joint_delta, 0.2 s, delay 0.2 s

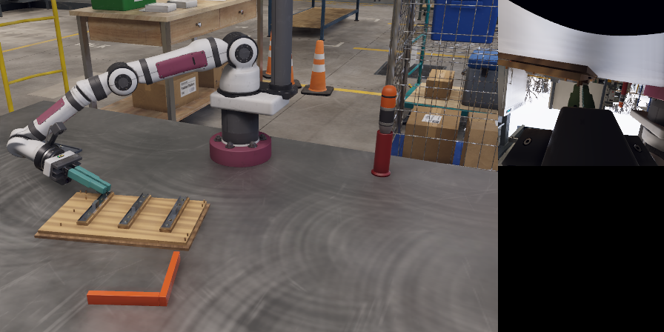R joints 47 93 31 -16 151 -30, 376 -163 798, 1 96 -28, -100 -2 -9, 5. Camera 1176 582 1318, -82 -39 -41, -42 91 -1

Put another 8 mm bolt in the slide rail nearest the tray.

R500491514513479510515
